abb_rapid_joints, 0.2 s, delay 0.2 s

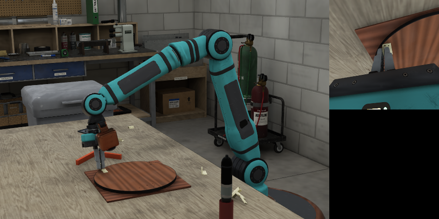R joints -2 13 102 18 65 -95, 756 80 40, 1 27 -96, -100 2 -1, 4. Camera 1220 1724 644, -39 -89 -23, -91 41 -2
MoveAbsJ [-1.6,12.8,102.2,17.9,65.3,-95.0], vmax, fine, tool0;
g_MoveTo 4.5;

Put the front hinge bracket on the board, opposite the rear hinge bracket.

MoveAbsJ [-1.4,9.7,98.1,16.5,72.1,-91.8], vmax, fine, tool0;
g_MoveTo 7.2;
